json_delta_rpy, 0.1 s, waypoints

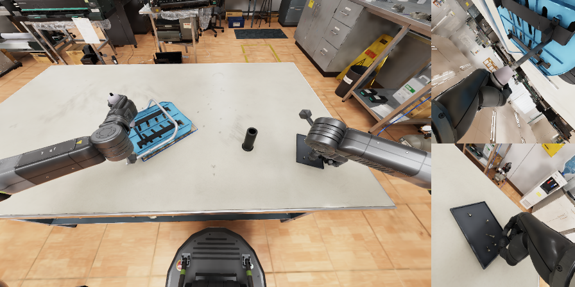R 430 -376 778, 2 -2 -100, 19 -98 3, 0, tips 17 36 106, 19 58 108, 7 43 74, -10 40 66, -21 39 59. L 547 366 920, 51 85 -10, -85 52 12, 0, tips 36 -63 103, 20 -35 72, 5 -34 71, -9 -30 66, -21 -29 65. Base. Camera 156 1 1252, 59 1 -81, 1 -100 0

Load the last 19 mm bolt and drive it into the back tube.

{"right": {"position": {"x": -0.4, "y": 0.4, "z": 0.2}, "rotation": {"roll": 0.1, "pitch": 0.0, "yaw": 0.8}, "grip": 0.01, "thumb": {"thumb_x": 0.4, "thumb_y": -0.5, "thumb_z": -0.2}, "index": {"index_x": 0.2, "index_y": -0.3, "index_z": 0.0}, "middle": {"middle_x": 0.0, "middle_y": -0.8, "middle_z": -0.3}, "ring": {"ring_x": -0.1, "ring_y": 0.0, "ring_z": -0.3}, "little": {"little_x": 0.2, "little_y": 0.0, "little_z": 0.1}}, "left": {"position": {"x": -0.1, "y": -0.7, "z": -1.0}, "rotation": {"roll": -0.1, "pitch": -0.1, "yaw": -0.2}, "thumb": {"thumb_x": -1.6, "thumb_y": -2.1, "thumb_z": -1.3}, "index": {"index_x": 1.0, "index_y": -10.1, "index_z": -16.0}, "middle": {"middle_x": -0.4, "middle_y": -11.0, "middle_z": -15.0}, "ring": {"ring_x": -1.0, "ring_y": -14.5, "ring_z": -10.4}, "little": {"little_x": -1.1, "little_y": -12.0, "little_z": -18.8}}, "base": {"forward": 0.3, "left": -0.7, "turn_left": 0.0}}
